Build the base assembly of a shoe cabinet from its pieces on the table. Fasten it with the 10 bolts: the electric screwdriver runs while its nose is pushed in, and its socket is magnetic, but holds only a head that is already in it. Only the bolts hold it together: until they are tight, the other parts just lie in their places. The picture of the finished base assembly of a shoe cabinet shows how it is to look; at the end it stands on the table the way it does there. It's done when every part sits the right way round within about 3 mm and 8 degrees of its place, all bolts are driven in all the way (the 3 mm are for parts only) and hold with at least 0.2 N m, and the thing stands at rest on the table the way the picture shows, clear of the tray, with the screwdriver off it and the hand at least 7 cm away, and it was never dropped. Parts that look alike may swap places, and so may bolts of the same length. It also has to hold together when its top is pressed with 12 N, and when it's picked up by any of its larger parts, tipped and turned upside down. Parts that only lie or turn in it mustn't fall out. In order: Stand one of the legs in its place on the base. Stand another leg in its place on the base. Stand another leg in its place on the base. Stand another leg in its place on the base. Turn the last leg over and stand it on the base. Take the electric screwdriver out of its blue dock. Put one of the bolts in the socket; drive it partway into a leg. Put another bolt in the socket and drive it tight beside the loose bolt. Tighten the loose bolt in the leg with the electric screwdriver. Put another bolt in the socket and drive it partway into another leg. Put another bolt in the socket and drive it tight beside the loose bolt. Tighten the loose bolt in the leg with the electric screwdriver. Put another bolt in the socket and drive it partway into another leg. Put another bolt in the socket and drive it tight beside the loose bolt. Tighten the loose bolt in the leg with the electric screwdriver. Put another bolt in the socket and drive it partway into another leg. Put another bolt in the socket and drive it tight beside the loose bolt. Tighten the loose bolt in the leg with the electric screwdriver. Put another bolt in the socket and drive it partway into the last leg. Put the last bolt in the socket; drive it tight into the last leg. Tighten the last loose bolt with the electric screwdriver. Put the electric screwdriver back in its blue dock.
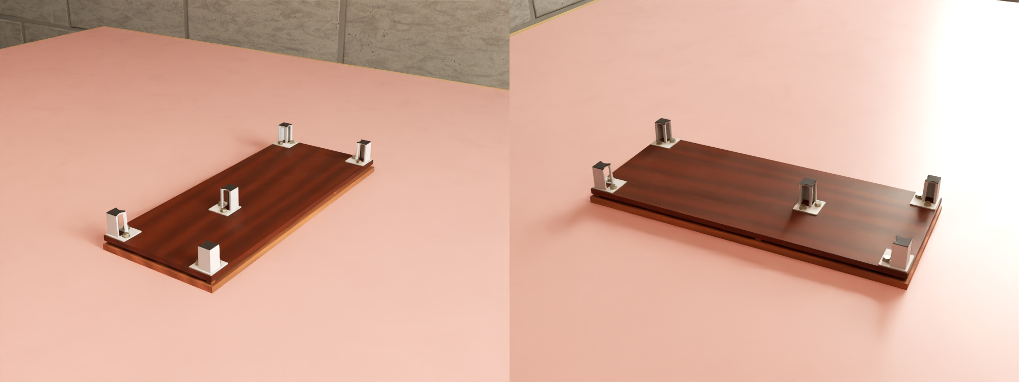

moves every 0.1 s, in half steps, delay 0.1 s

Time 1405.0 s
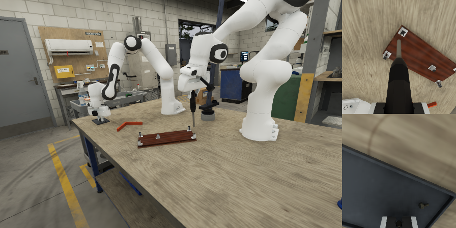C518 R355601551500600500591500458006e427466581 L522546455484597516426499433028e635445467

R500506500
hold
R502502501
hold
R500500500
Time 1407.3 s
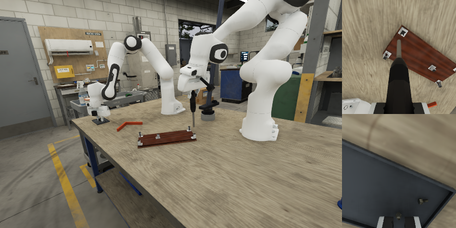C518 R354601550500600501591501458015e427466580 L522546455484597516426499433028e635445467

R493498486
R495500492498500499497
hold
R498500499
hold
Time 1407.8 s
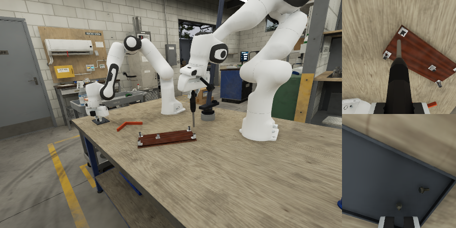C518 R353600547500600500590500457010e427467579 L522546455484597516426499433028e635445467

hold
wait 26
R501508503
R501516503500498500500
R501518503500496500500
R500510500
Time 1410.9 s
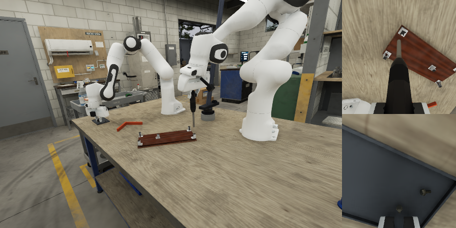C518 R353602547500600500591500458010e425468579 L522546455484597516426499433028e635445467

hold
hold
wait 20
R500500500500500500497
hold
hold
